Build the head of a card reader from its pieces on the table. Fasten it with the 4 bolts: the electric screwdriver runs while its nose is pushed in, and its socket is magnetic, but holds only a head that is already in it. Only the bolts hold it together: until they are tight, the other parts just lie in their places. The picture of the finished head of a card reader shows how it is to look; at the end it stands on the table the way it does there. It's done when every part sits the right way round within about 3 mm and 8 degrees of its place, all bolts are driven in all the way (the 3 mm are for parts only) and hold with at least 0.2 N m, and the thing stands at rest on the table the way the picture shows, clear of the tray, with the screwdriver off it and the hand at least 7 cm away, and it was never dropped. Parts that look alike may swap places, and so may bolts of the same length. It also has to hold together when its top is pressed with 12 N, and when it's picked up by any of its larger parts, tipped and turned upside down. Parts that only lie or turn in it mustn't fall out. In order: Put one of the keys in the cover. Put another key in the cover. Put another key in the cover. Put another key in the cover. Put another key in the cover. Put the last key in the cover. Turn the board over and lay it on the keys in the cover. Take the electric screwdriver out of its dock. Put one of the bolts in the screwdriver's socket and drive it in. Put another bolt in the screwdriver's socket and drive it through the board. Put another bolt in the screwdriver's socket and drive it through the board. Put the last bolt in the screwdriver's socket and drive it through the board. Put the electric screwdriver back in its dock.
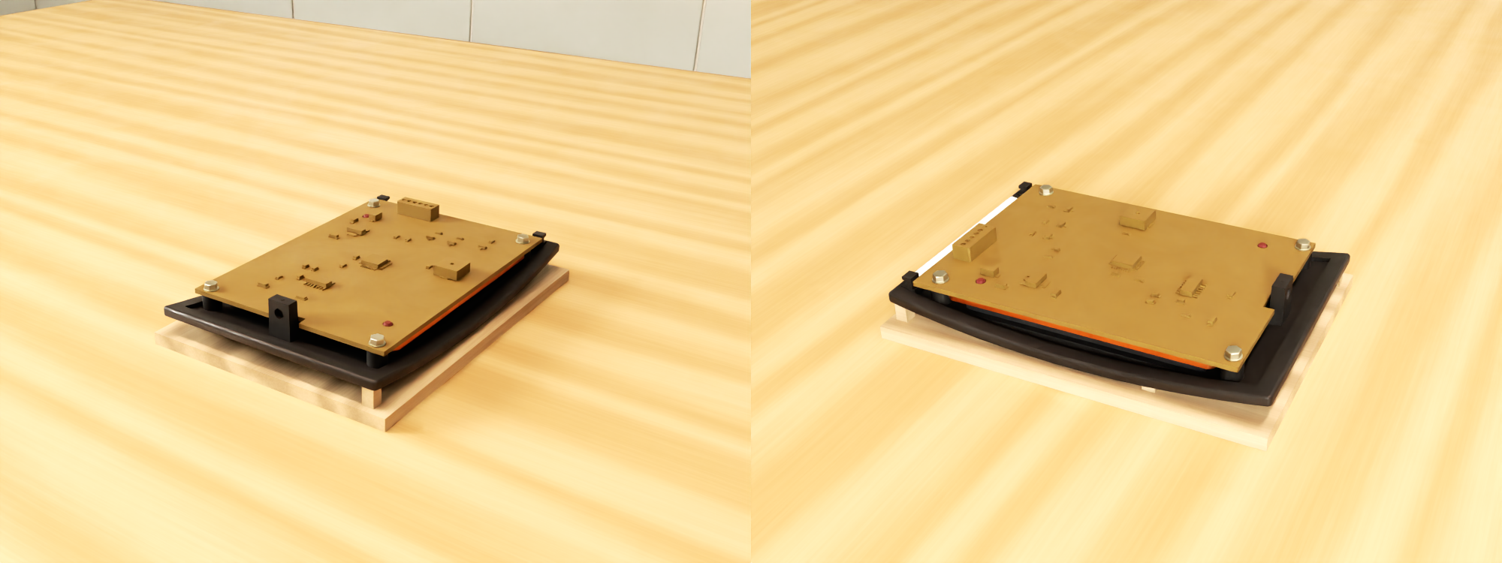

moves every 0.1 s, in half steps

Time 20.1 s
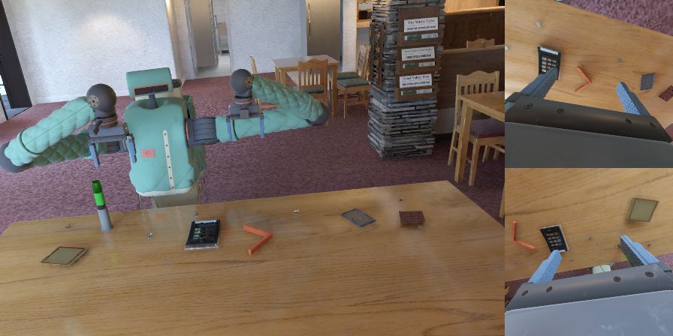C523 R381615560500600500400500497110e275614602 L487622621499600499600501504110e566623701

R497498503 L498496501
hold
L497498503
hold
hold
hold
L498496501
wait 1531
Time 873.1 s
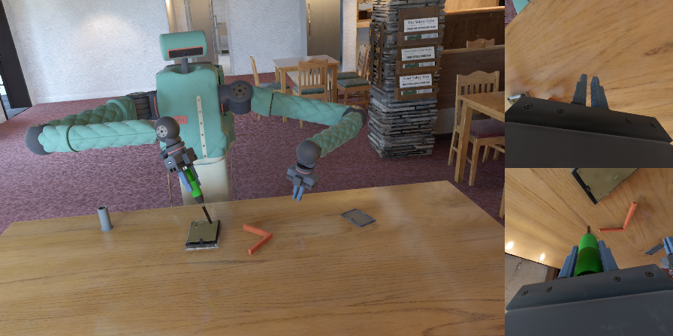C523 R442644563533592479547503588035e302601607 L535685608479596517576527441009e611633707

L597510491481542494500
L598514487481542492500
L596518478484542491500
L593522467484544489500e501494502
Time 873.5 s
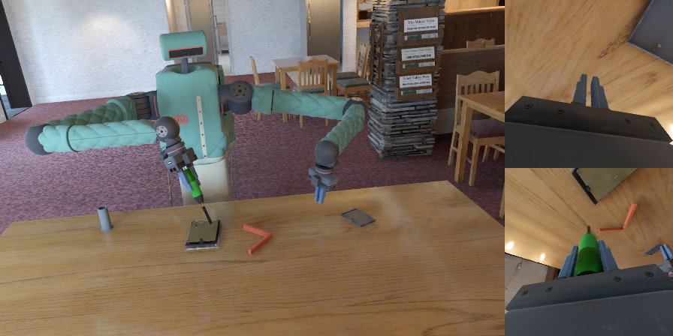C523 R442644563533592479547503588035e301601607 L557689604488599509555514418009e613626715

L583528460484542489500
L570536454486540490500
L553540455488536490500
L533528466492526493500
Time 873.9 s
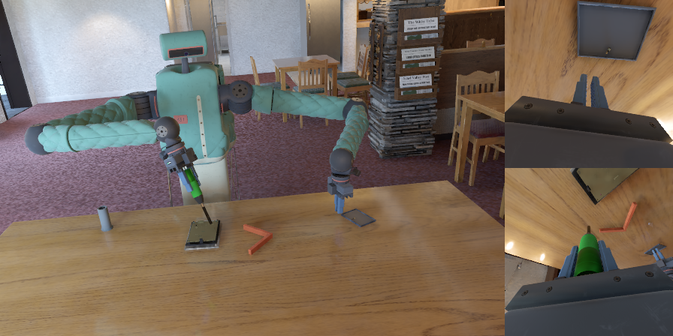C523 R442644563533592479547503588035e301601607 L573697595497600502529503404009e613628714

L516514480495516494500
L505502491
hold
L496496501498500499500
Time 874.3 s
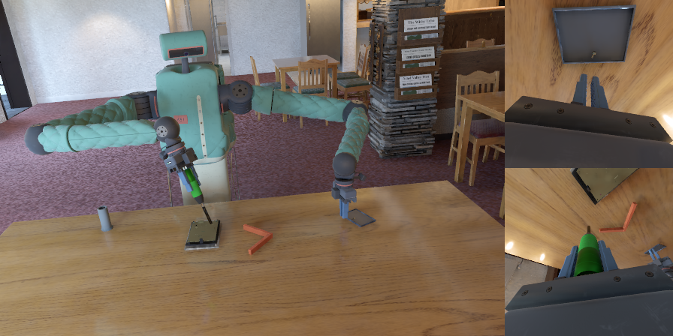C523 R442644563533592479547503588035e301601607 L575699592499600500522501402009e612629712

hold
hold
hold
hold
hold
hold
hold
L499496502
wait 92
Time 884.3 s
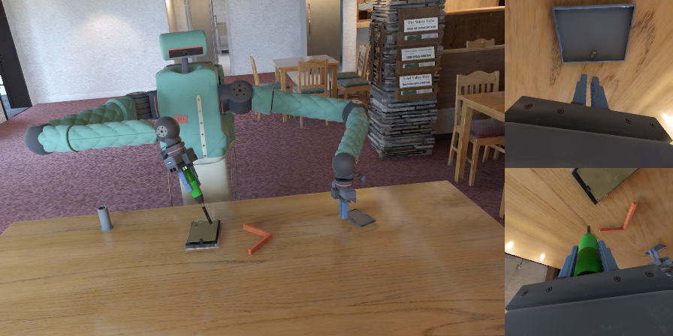C523 R442644563533592479547503588035e301601607 L575699592499600500522500402009e612629712

L503496503
L511498505
L522500509
L534502512
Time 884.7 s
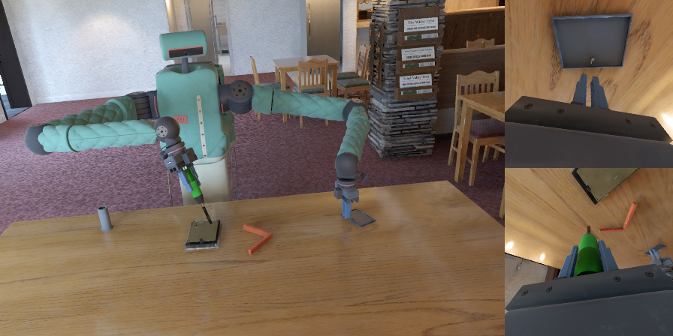C523 R442644563533592479547503588035e301601607 L579700593499600500522500402009e613628714

L542504514
L540506512
L529506509
L515504506
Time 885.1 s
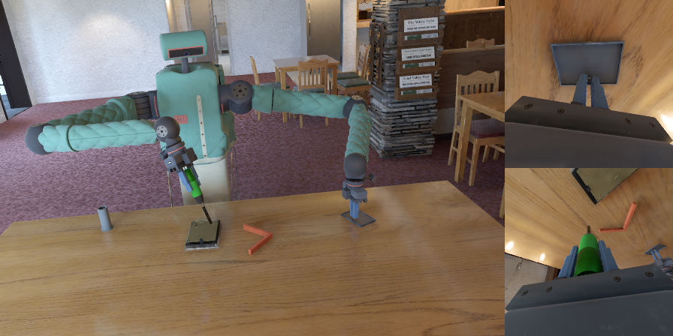C523 R442644563533592479547503588035e301601607 L586702595499600500522500402009e613626717

L505502504
L501498502
L499496502
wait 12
L498498501
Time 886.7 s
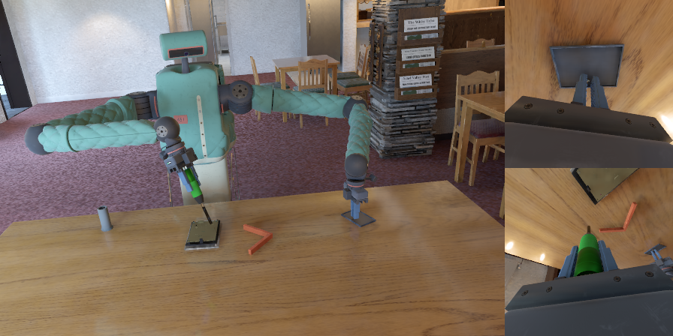C523 R442644563533592479547503588035e301601607 L587702595499600500522500402009e614625717

L497502503
L499504504
L499504502
L498502501
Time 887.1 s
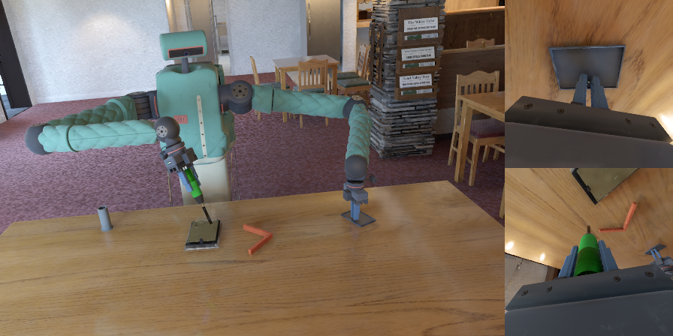C523 R442644563533592479547503588035e301601607 L587703595499600500522500402009e613626717

L497502503
hold
L499498502
L499498502500500500497
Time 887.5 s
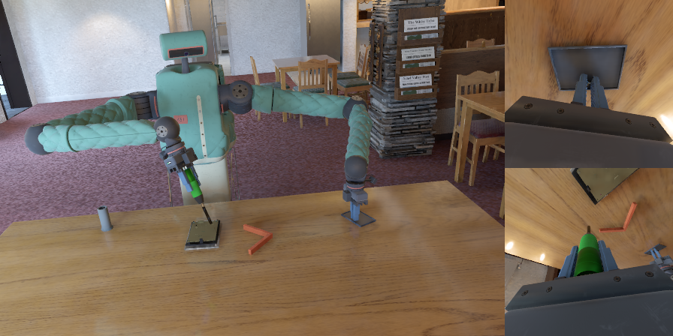C523 R442644563533592479547503588035e301601607 L587704595499600500522500402009e613626717

hold
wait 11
L499496502
hold
L503496503
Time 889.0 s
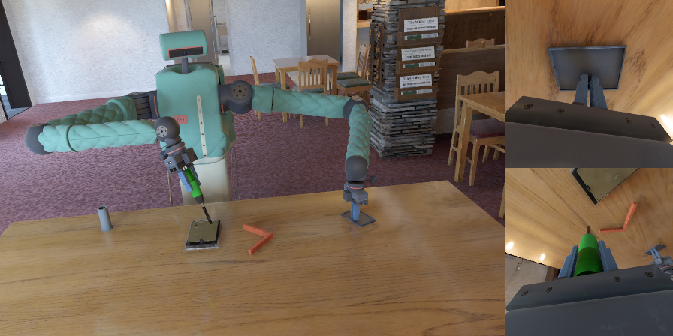C523 R442644563533592479547503588035e301601607 L587704595499600500522500402006e613626717

L507494506
L508494509
L508494509
L508496507
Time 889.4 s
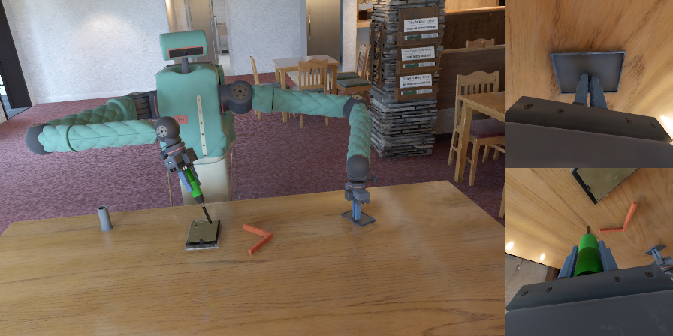C523 R442644563533592479547503588035e301601607 L589704596499600500522500402006e614625718

L508498507
L507498506
L503496505500500500504
hold
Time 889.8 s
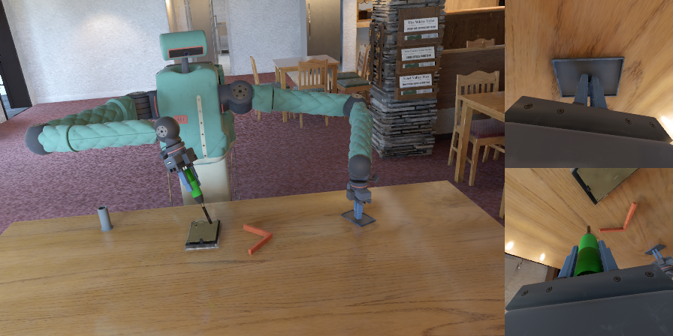C523 R442644563533592479547503588035e301601607 L591704597499600500522500402006e614624719

hold
hold
hold
L494496500
L490496499
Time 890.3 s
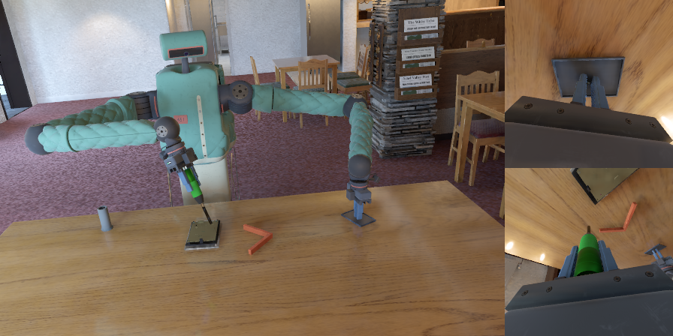C523 R442644563533592479547503588035e301601607 L590704597499600500522500402010e614624719

L488496499
L487494500
L487494500
L489496501
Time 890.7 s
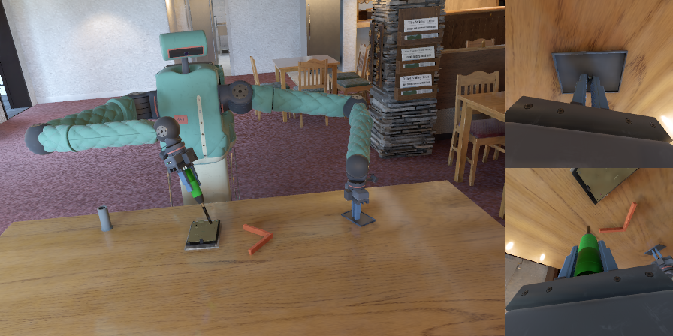C523 R442644563533592479547503588035e301601607 L588704596499600500522500402010e614625719

L492496500
L494496500
hold
hold
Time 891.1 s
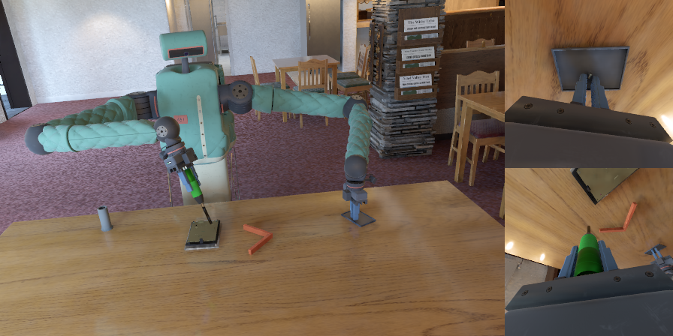C523 R442644563533592479547503588035e301601607 L587704596499600500522500402010e614625718

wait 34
L497496503
L497498503
hold
L498498501498500499497
hold
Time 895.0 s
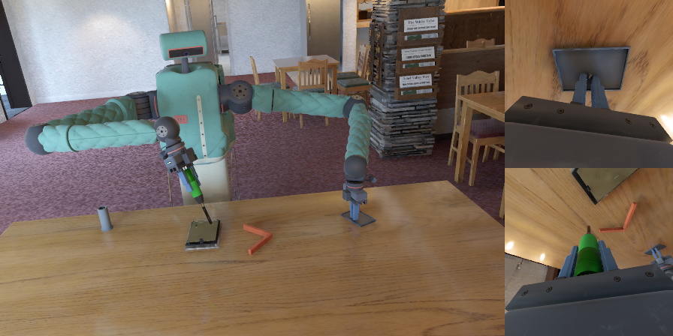C523 R442644563533592479547503588035e301601607 L587704596499600500522500402010e614625718

hold
L500498500500500500497
hold
hold
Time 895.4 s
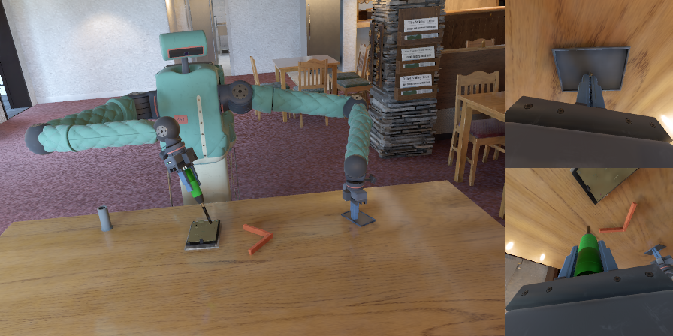C523 R442644563533592479547503588035e301601607 L587704596499600500522500402001e614625718

hold
hold
L498496501500500500505
hold
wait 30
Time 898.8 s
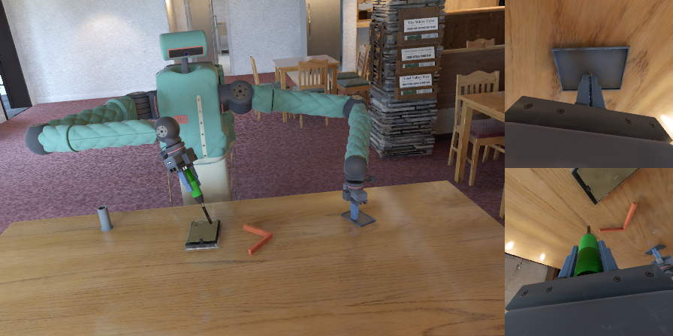C523 R442644563533592479547503588035e301601607 L587704596499600500522500402002e614625718

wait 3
L498494501
L498486501500498500500
L486474498501492502500
L470464489503482505500
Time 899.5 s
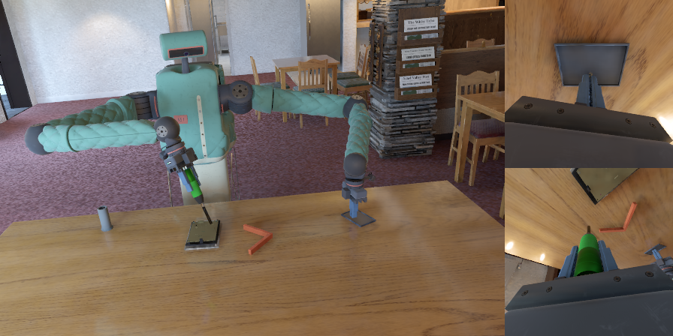C523 R442644563533592479547503588035e301601607 L585701595498600500526501403002e614625718

L448460478508470509500
L426460468513458512500
L410466459514452515500
L408474458517450513500e470552418
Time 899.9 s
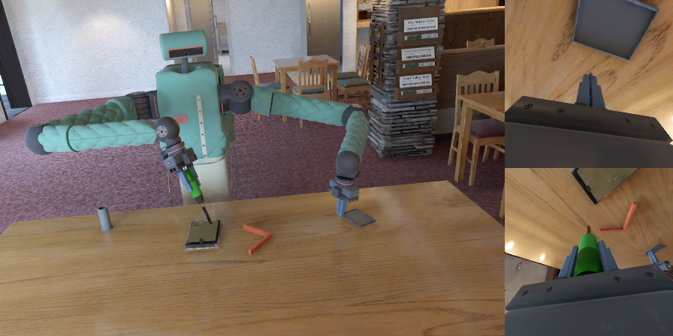C523 R442644562533592479547503588035e301601607 L569694588487599507554513417002e611633707

R499496504 L408478460519448512500
L404478459519448512500
L407482462522450511500
L407482462524450509500
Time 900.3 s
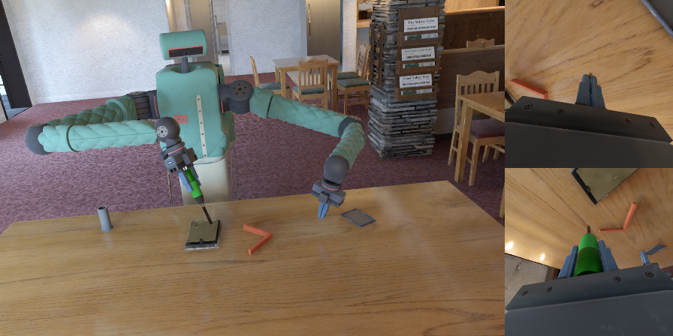C523 R442644563533592479547503588035e301600607 L549690579474595516579530447002e604642692

L411484463524452509500
L411484463525452507500
L408486464529450507500e452534421
L404486463529452507500
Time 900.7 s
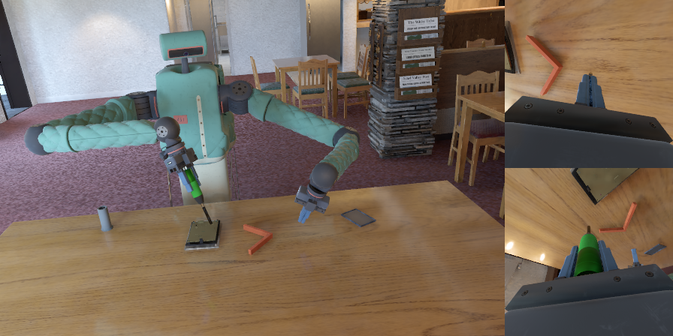C523 R442644563533592479547503588035e302601607 L529688570462589524590542486002e595649677

L406486464530454505500
L404488465532454503500
L406492466535456502500
L406492466535458502500
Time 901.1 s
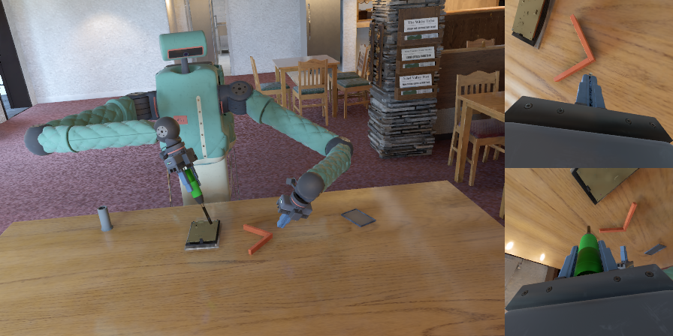C523 R442644563533592479547503588035e302601607 L509686562451581531587542526002e585655664

L401490467537458501500
L403492469538458499500
L403494469540460499500e435518437
L407494468540462499500
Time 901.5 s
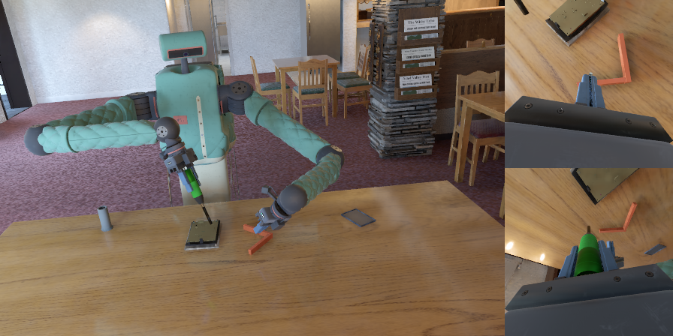C523 R442644563533592479547503588035e302601607 L489685554441571537573529562002e573660651

L407494468540464497500
L403498469542466498500
L409496477537472496500
L417494492528478496500
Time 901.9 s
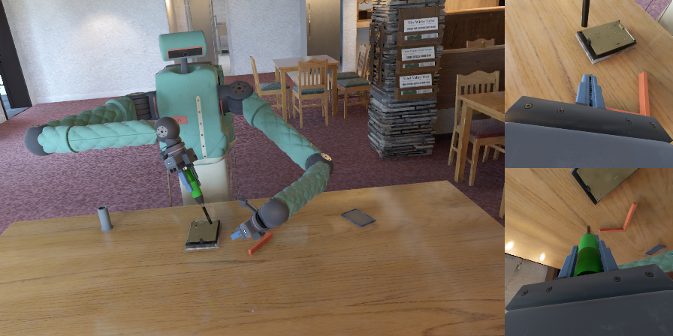C523 R442644563533592479547503588035e302601607 L469685548433561543557505582002e560663641

L433494507517486499500
L446496520506494500500
L460496522
L473496519500500500500
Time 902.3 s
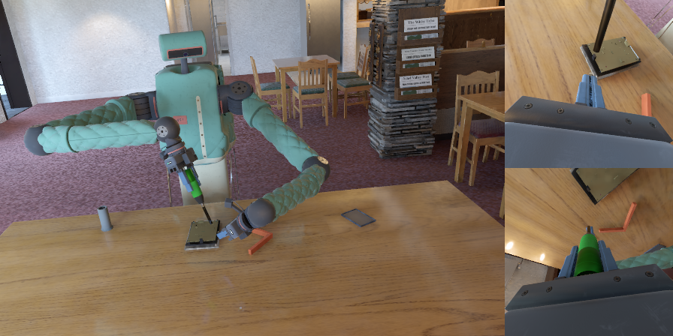C523 R442644563533592479547503588035e302600607 L458685552432559543553501584002e556666639

L486498511
L493498504
hold
hold
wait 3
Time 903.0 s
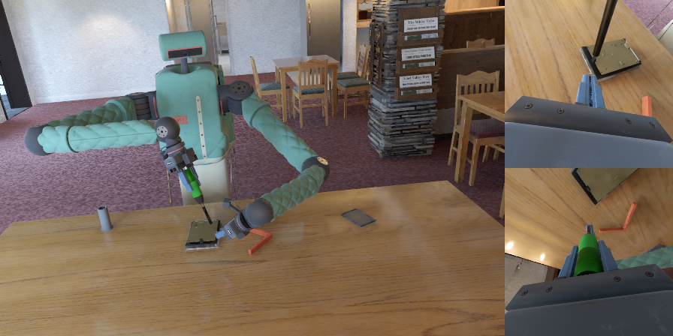C523 R442644563533592479547503588035e302601607 L457685552432559543554501584002e555667639

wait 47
R500500500
R505506497
R510516495
R512522495
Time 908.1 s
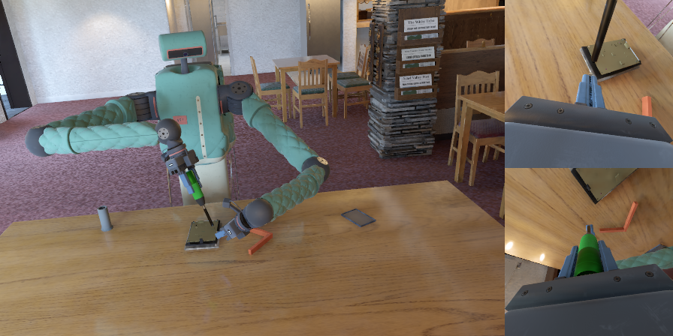C523 R443646562533592479547503588035e303602606 L457685552432559543554501584002e555667639

R509520497
R506510500
L499494504
hold
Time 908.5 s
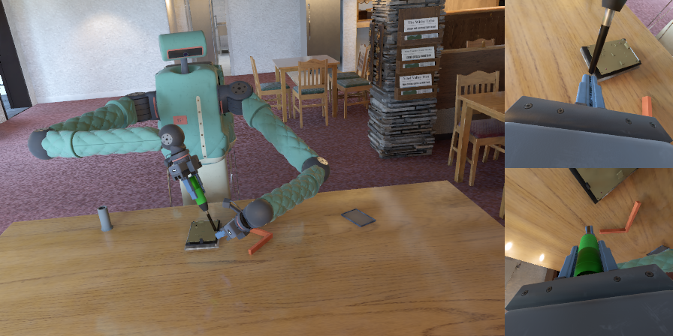C523 R445650561533592479547503588035e305604605 L457685552432559543554501584002e556667639

hold
hold
hold
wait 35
R499496502
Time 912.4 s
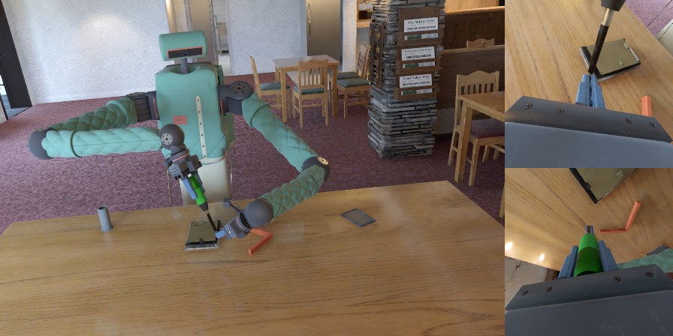C523 R445650561533592479547503588035e305604605 L457685552431559543554501584002e556667640

R502498501
R502498501
R499498502498498499500e507504498
R497498503493484502500 L498496501e488496490
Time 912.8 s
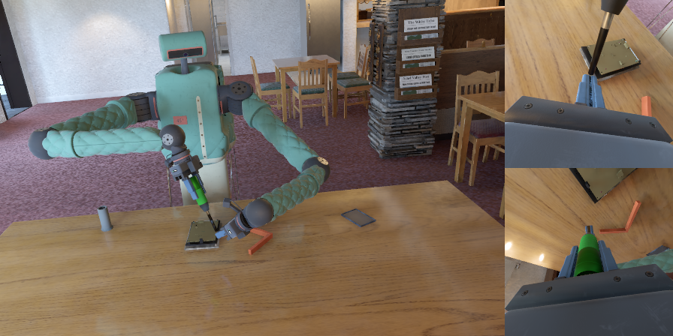C523 R446650561533592479547504588035e306603605 L457685552432559543553501584002e556668639

R497498503488468507500
R499494504485460508500
R496502505485458510500
R498494501485456510500
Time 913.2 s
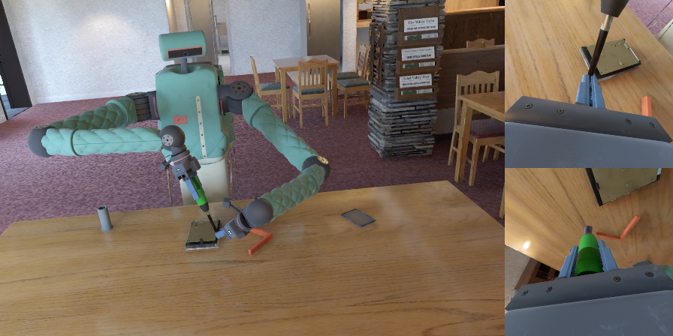C523 R446651561533592478521515597035e305601605 L457685552432559543554501584002e556666639

R496494499486456511500
R498494499486458511500
R498494501485458510500
R499492502483458509500
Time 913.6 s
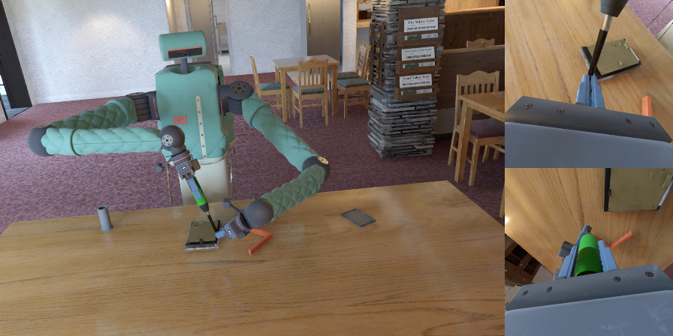C523 R446651561533592479487526596035e305601605 L457685552431559543553501585001e556666639

R499494502483458509500
R499494502485458510500
R497496503485458508500
R497496503483458508500
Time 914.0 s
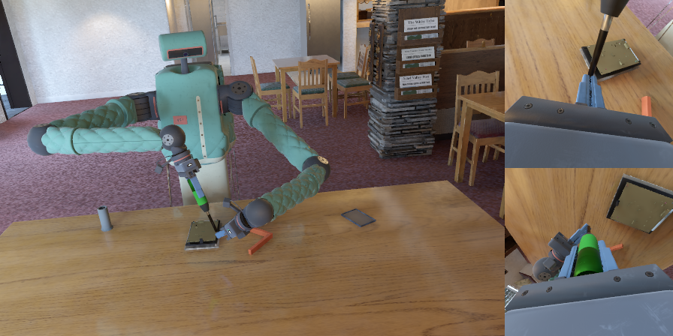C523 R446651561533592479456534583035e306600605 L457685552431559543553501584001e556666639

R497496503485458508500
R498494501485460508500
R498494501485458510500e507498498
R498494501485458510500 Le486502492
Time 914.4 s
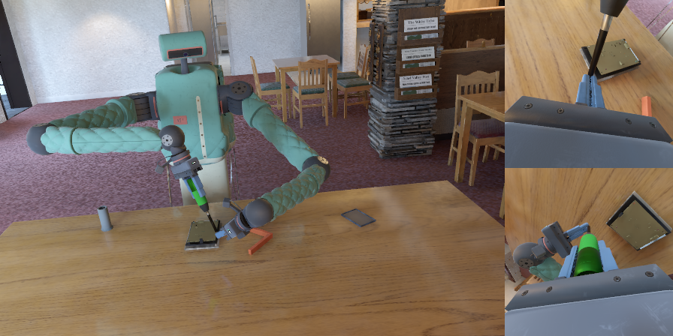C523 R445651561533592479431539561035e305599605 L457685552431559543553501584001e556667639

R499494502483460508500
R498492501488474505500
hold
hold
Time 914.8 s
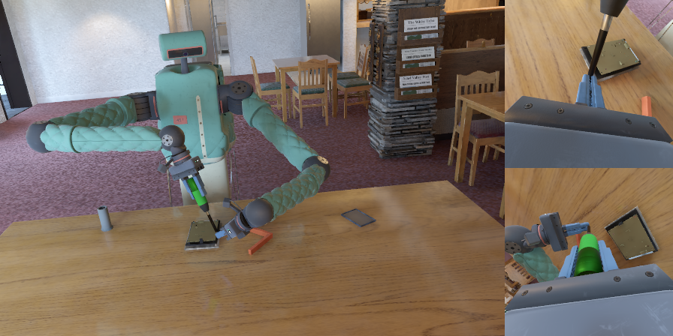C523 R445651561533592479418539542035e305597605 L457685552431559543553501585001e556666639

hold
hold
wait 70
L499498504500500500514
L497498503500500500513
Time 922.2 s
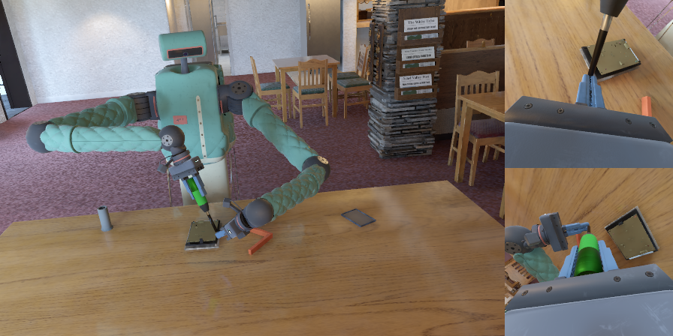C523 R445651561533592480418539543035e305597605 L457685552431559543553501585001e556666639

hold
hold
hold
R497492503 L502494501
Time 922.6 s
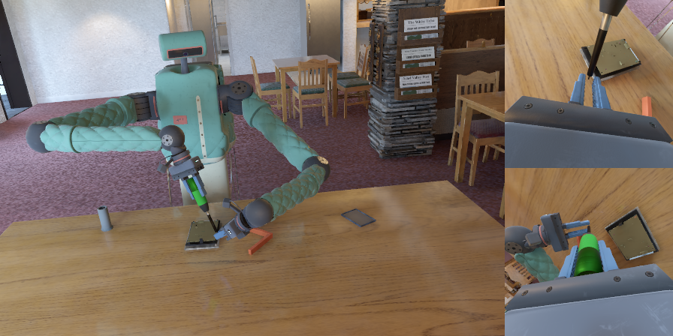C523 R445651560533592479419539543035e305597606 L457685552431559543553501585014e556666639

R496488505 L504492499
R497482512505500506500 L514488502499498498500
R500478523511500514500 L527484508499492498496
R509490532517500526500 L540482527499484496500
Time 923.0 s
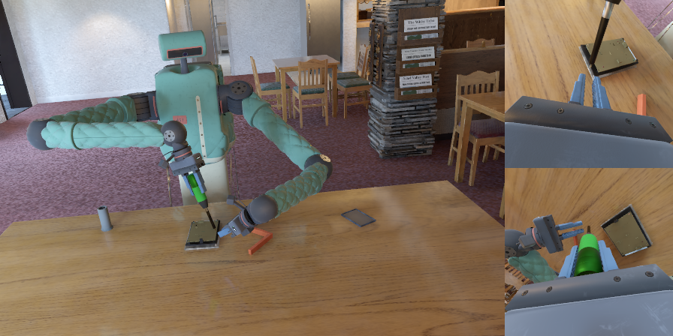C523 R445648563527595484416531544035e308594605 L462683553431560540550500587013e559665641

R522514540523500540500 L547484552498478493496
R527536537525500541500 L543488573498472493500
R522546523518500530500 L530496588498468493500
R509542511510500515500 L506502592500466494500
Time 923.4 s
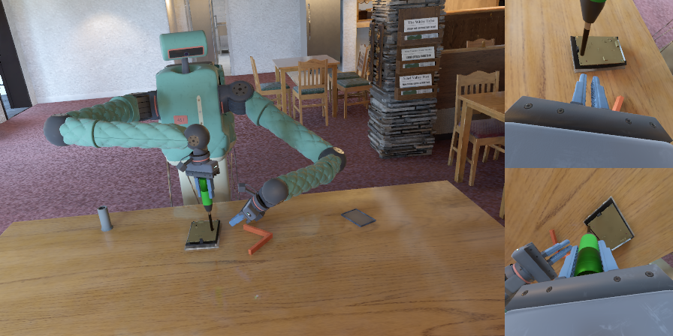C523 R450657569501600499412502547035e325591599 L470682569427565523530500595010e576664658

R501526504505500506500 L485506592500464494500
R495508503 L462512585499466496503e543498565
L446516576499466496500
R499496502 L430520561499466498496
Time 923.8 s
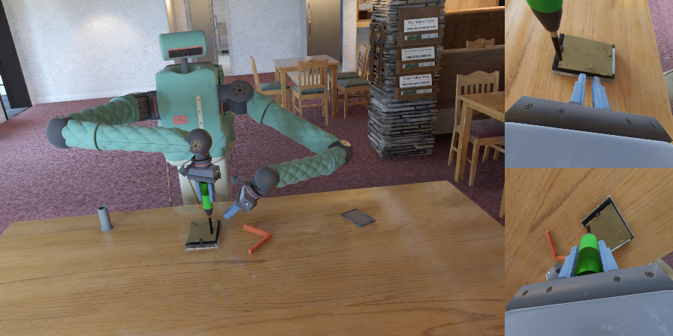C523 R450659570500600500412500547035e327593599 L461685586426567504505499600013e587663674

L419524543498466499500
L414524523498468499500
L417524505498468501500
L435520495499474502500
